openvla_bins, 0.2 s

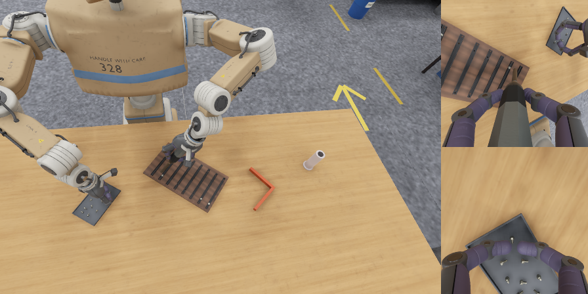R -424 175 840, -2 43 90, 52 77 -36, 6, tips 0 -12 130, 0 11 130. L -160 37 771, -52 43 74, -85 -23 -47, 23, tips 0 19 145, 0 -21 146. Base. Camera 1637, 12 -49 -86

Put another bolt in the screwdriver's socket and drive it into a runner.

128 129 129 128 128 128 12 128 128 128 128 128 128 128 128 128 128 128 128 16 128 128 128 128 128 128 128 128 128
